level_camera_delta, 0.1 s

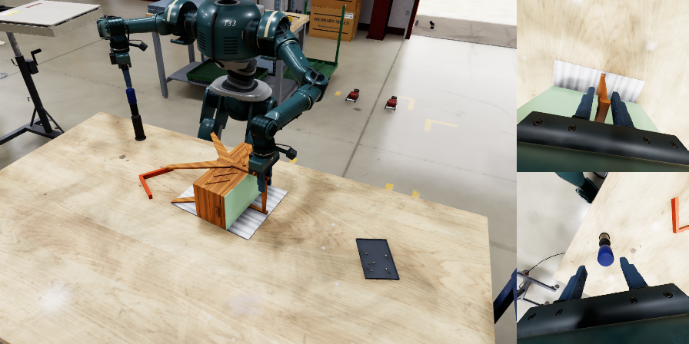R -514 594 1357, 0 100 0, 38 0 -92, 60. L 29 731 881, 4 100 -2, -51 0 -86, 30. Base. Camera 860, 1 61 79, 100 -1 0

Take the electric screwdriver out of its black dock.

R500500500 L500464499500500500500
